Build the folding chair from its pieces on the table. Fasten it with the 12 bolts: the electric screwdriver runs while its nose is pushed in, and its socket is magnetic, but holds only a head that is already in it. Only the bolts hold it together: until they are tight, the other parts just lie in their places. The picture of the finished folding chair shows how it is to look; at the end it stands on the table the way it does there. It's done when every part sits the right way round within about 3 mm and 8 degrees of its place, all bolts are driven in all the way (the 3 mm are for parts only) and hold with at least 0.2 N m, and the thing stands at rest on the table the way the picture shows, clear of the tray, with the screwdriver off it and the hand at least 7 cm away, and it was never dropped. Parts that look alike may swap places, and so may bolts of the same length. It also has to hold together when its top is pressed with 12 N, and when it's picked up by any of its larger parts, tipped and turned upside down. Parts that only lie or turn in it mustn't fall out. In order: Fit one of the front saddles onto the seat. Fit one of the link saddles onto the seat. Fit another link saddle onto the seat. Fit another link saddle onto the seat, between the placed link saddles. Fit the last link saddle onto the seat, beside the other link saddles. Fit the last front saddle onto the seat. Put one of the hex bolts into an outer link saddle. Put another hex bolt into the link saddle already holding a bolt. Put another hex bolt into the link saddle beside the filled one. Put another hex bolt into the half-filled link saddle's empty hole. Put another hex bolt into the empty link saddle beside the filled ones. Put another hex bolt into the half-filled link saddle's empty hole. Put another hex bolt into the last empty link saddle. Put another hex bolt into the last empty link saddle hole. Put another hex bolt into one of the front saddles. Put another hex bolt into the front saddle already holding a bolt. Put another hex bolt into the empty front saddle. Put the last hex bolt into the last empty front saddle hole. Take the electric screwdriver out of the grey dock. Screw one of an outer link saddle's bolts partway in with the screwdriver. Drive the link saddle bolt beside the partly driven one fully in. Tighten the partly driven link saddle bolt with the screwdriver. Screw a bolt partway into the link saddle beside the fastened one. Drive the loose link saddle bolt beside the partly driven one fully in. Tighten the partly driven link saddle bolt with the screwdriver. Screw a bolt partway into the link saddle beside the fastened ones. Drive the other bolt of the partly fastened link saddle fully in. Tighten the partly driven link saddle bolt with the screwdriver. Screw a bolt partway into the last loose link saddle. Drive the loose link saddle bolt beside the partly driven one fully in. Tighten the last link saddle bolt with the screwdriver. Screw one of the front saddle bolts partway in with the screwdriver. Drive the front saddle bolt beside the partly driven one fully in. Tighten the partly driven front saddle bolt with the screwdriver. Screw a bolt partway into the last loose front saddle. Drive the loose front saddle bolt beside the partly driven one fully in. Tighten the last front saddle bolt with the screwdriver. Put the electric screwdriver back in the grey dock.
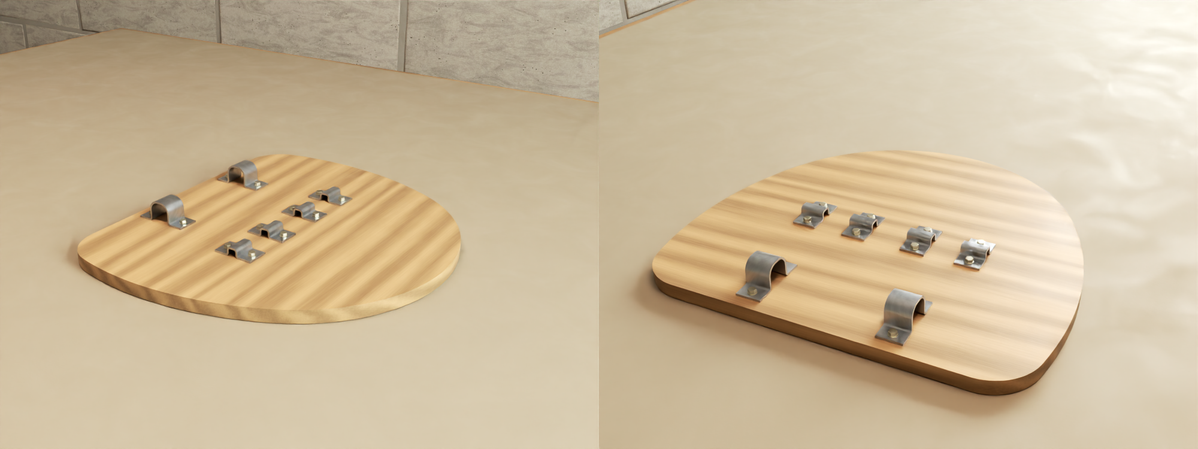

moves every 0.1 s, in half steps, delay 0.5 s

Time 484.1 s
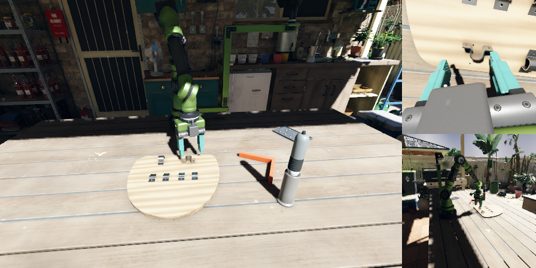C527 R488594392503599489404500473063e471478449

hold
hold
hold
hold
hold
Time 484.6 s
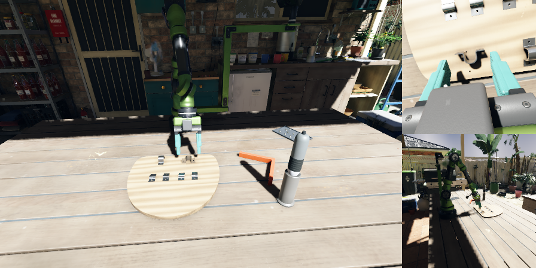C527 R487593391501593464400500497063e477475455

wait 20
R500502500500500500496
R499508502500498500500
R497514503500496500500
R496520505500496500500
R497522503499496502496
R497520500
R498514499500498500496
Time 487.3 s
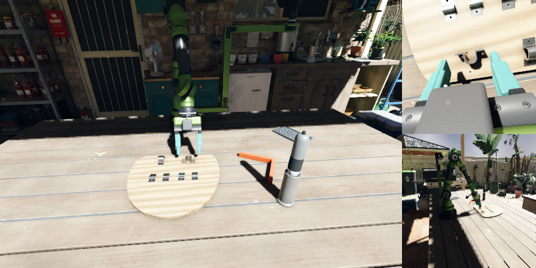C527 R487594392501593464400500497063e477475454

R500510497
R501506496498500499496
hold
R500500500500500500496
hold
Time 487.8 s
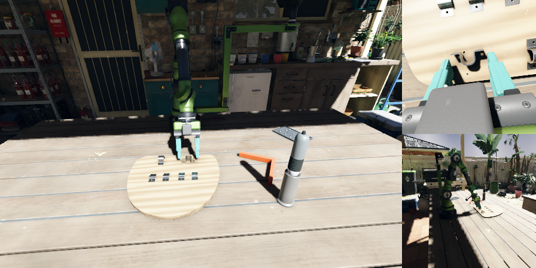C527 R486599392502593464400500493051e479477450

R500500500500500500496
hold
R500500500500500500496
R500500500
R500500500500500500496
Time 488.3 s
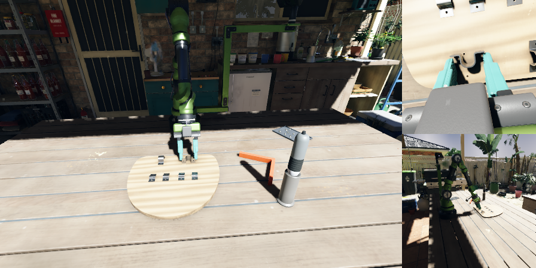C527 R486600392502593464400500494043e480477449

hold
R500500500500500500496
hold
R500500500500500500496
hold
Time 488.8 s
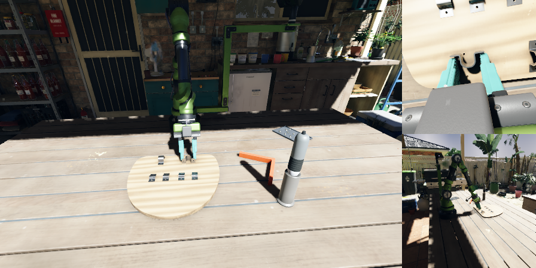C527 R486600392502593464400500494031e480477449

R500500500500500500496
hold
R500500500500500500496
hold
hold
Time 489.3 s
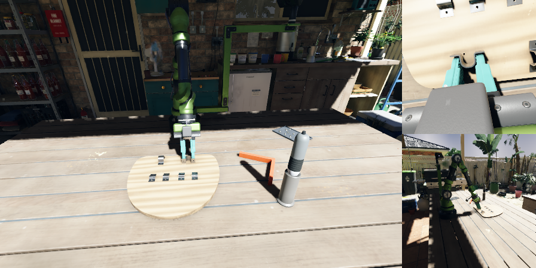C527 R486600392502593464400500494022e480477449

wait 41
R500496500
R501490498
R501484498
R501482498503498500500
R503480500509492502500
R503484503516486503500
R505490507526474504500
R508496509534464506500
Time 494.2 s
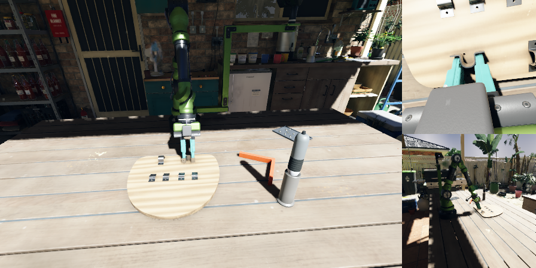C527 R486598391502593464400500494021e478477450

R508498509542458510500
R505500510543456514500
R502500510542456519500
R501500511541454523500
R499500510539454529500
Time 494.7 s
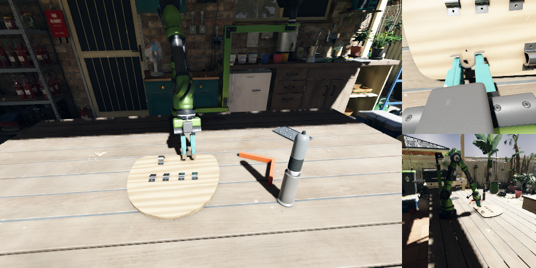C527 R487594393504598482403499476021e469477449

R499498507536456532500
R496498505533456532500
R495496503531456535500
R496494502528456538500
R497492500525454541500
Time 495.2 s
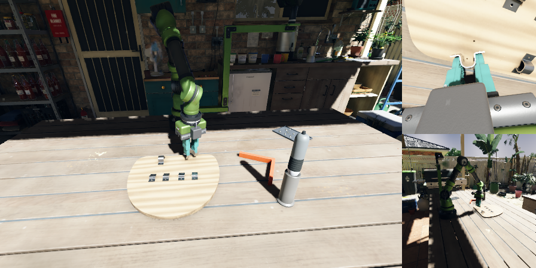C527 R488594395485597518422499438021e469485434

R497492497521454543500
R497492495517456544500
R498492493513456543500
R498492493510456543500
R499498492505460539500
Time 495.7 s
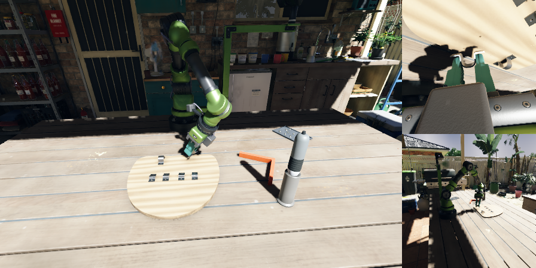C527 R487593396449581529450499413021e482494422

R501506493502468534500
R501514496501480523500
R503520497501488511500e518526489
R503520497
R501514498
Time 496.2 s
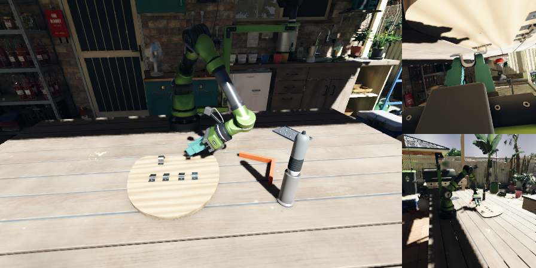C527 R486591394413549509489499401021e501502420

R500508500500500500500
hold
R500500500
hold
hold
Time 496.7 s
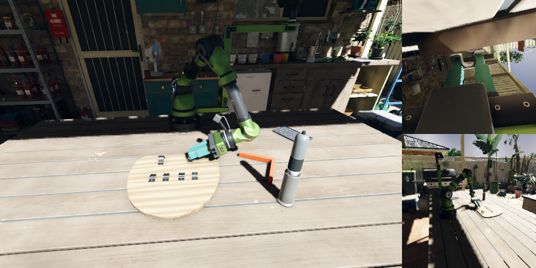C527 R487595393407536496504500400021e507508418

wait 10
R497502500
R496504502
R496508502500502500500
R499510502
R499508502
R500500500
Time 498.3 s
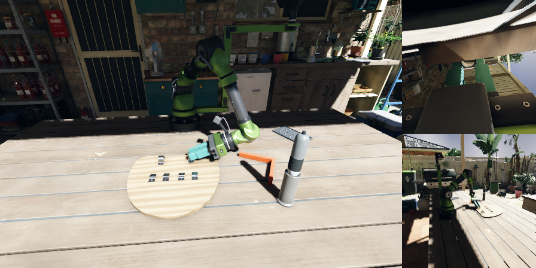C527 R487596393407536496504500400021e507509417

hold
hold
hold
hold
hold
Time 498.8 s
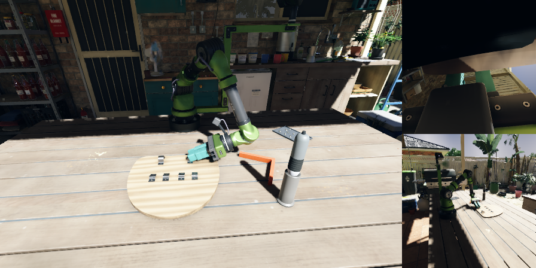C527 R486597393407536497503500400021e507510417

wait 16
R503498500
hold
R500500500
hold
hold
hold
hold
hold
hold
hold
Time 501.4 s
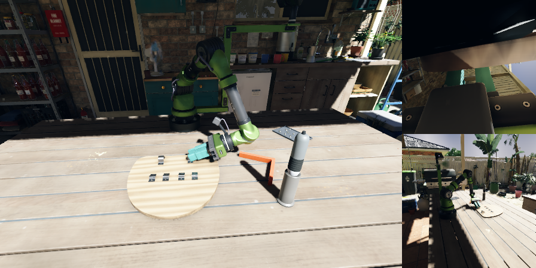C527 R487597393407536497503500400021e507509417

hold
hold
hold
hold
hold
hold
hold
R500500500500500500537
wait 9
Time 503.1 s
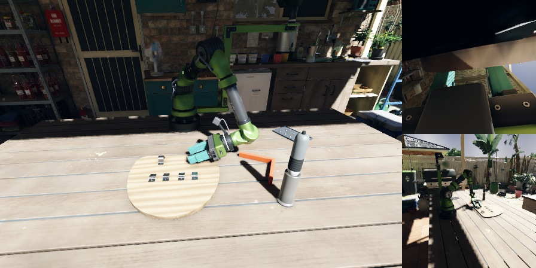C527 R487597393407536497503500400058e507509417

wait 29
R500496500
R500490500
R500478500
R499466502
R509460505500500497500
R523462510501500490526
R545472518502500480500
R567484527500500470500
R586494536500498463500
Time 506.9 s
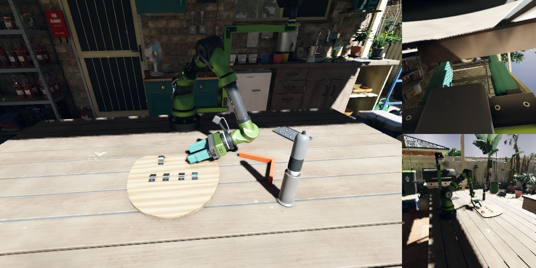C527 R486592393407536497503500400058e506506419

R596500542501498456500e480472520
R602500545503498454500
R605500542501498456500
R606500540501496456500
R607502539503494454500
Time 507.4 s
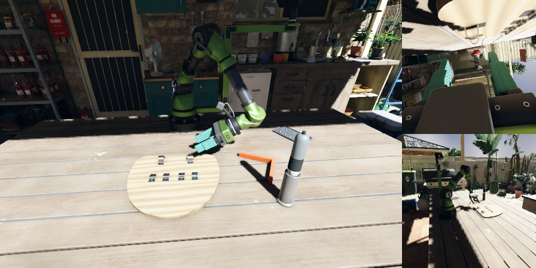C527 R501586399417555496504499400078e503496426

R607502539504492456500
R606500540504492459500e497498500
R607498541505490461500
R607498541505486464500
R608496544505482467500
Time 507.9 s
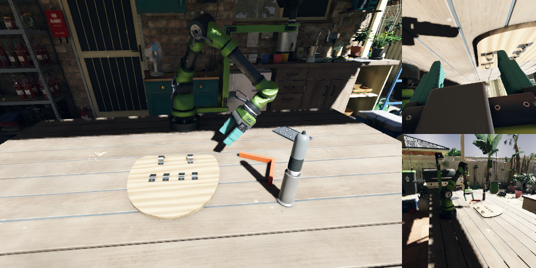C527 R526586409442581495507499400084e500491431

R604494546507482471500
R602492545507480474500
R603494543506478478500e538526491
R603494543505474483500
R599492542505474486500
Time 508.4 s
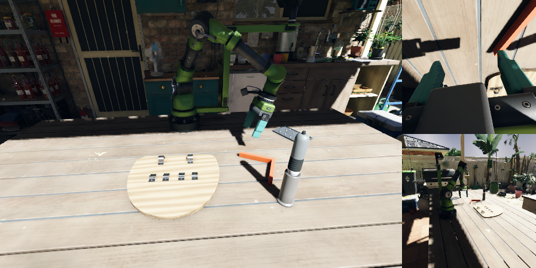C527 R554586420474597495517499401084e502492431

R593492539504476490500
R583494536504478493500
R563496529502482494500
R539496516501488496500
R520498507501494498500
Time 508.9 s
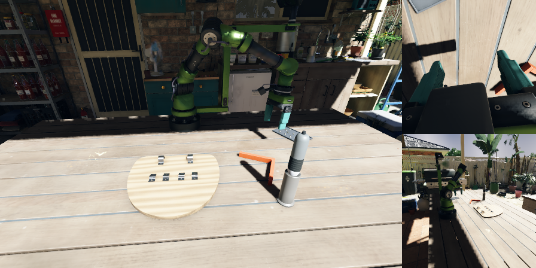C527 R584583433496600498539499408084e514499431

R507500504
hold
hold
hold
hold
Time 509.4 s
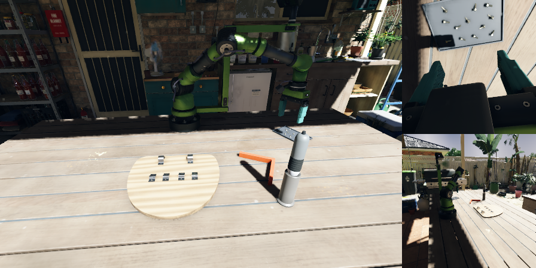C527 R599582440500600500551500414084e524505434

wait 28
R501502498500504500496
R503504500500510500500
R505510497500522500500
R508518494498538499506
R511526494498552499506e513516498
R515530495500562500506
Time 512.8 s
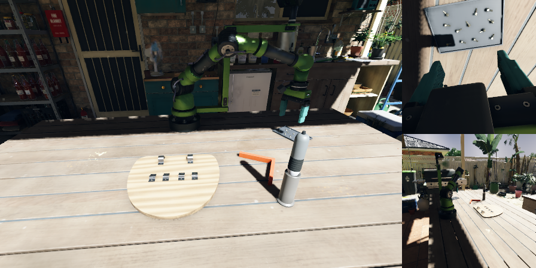C527 R599582440500600500551500414084e524505434

R517532493500566500506
R515532492500568500506
R515532492498568499506
R515534492500568497506
R514530493501564498506
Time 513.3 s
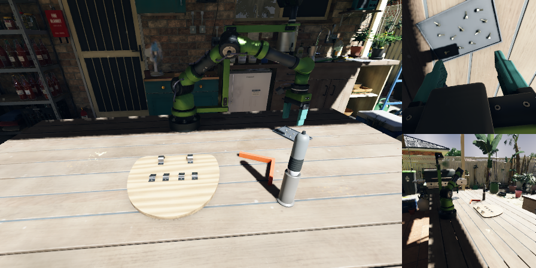C527 R601586439500600499520499402076e527508434

R512528492500556500506
R508522494500544500506e511518499
R505514494500528500506
R503508497500516500506
R501504498500506500506
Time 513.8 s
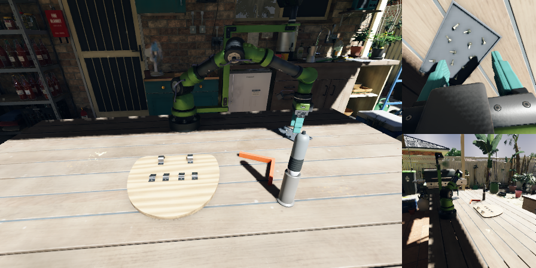C527 R605595437501600499459500409064e532513436

R500500500498500499506
R500500500498500499506
R500500500500500500506
R500500500500500500506
R500500500500500500506
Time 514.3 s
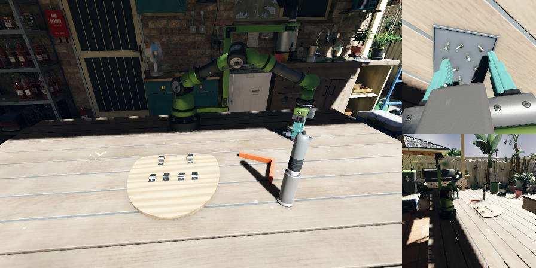C527 R607599436500600500434500425056e534516436

R500500500500500500506
R500500500500500500506
R500500500500500500506
R500498500500500500506
R500498500500500500506
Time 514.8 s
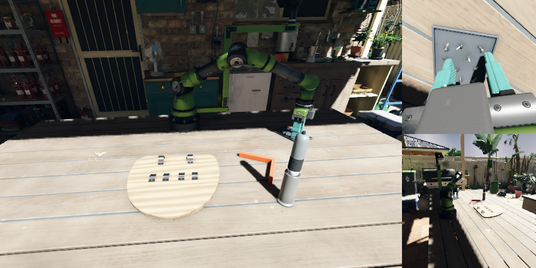C527 R607600435501600499434500425044e534515436

R500500500500500500506
R500500500500500500506
hold
hold
hold
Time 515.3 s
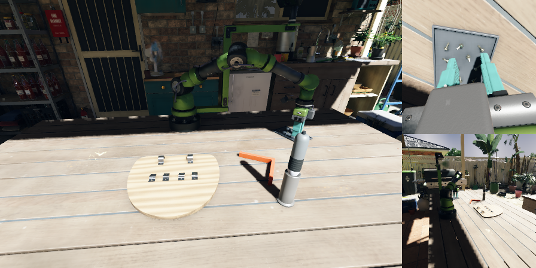C527 R607599435500600499434500425036e534515436

hold
R500500500500500500503
hold
hold
R500500500500500500495
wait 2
R500500500500500500506
hold
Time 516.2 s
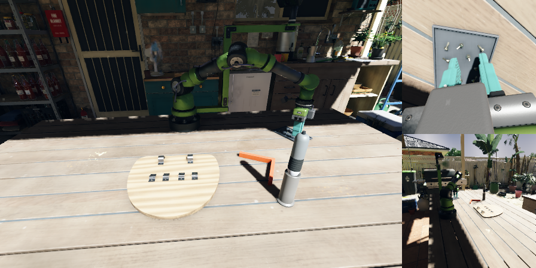C527 R607599435500600499434500425035e534515436

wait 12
R500500500500500500496
hold
R501502498
R501504498502500501496
R500504500502502501500
R499506502500502500496
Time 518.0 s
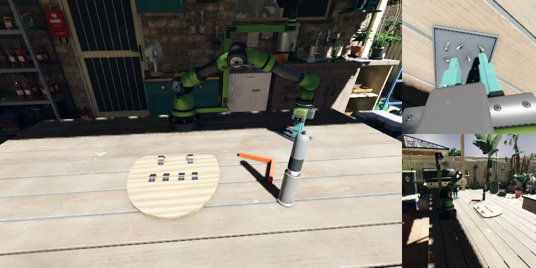C527 R607599435500600499434500425031e534515436

R499508502
R498510499500500500496
R498512499
R500512500
R500510500
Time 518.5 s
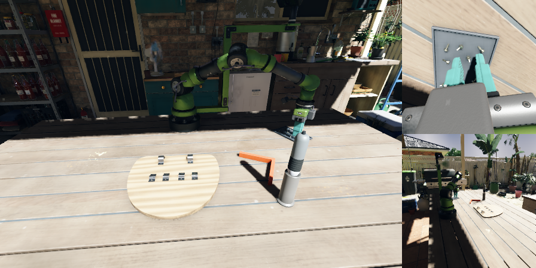C527 R607600435500600500433500426018e534516436

R501508498
R501508498
R502504501500500500503
R500500500
hold
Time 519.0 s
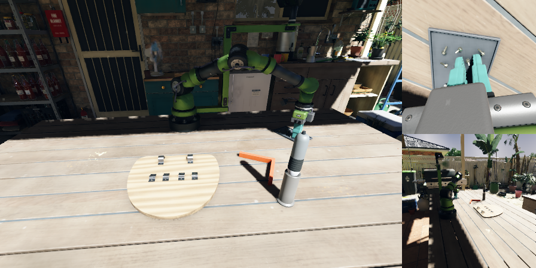C527 R607603435500600500433500426014e534517436

hold
R500500500500500500496
hold
hold
hold
R502500501500500500497
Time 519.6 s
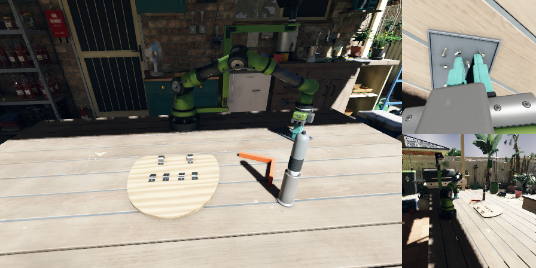C527 R607604435500600500433500426017e535518435

hold
R500500500500500500497
hold
hold
hold
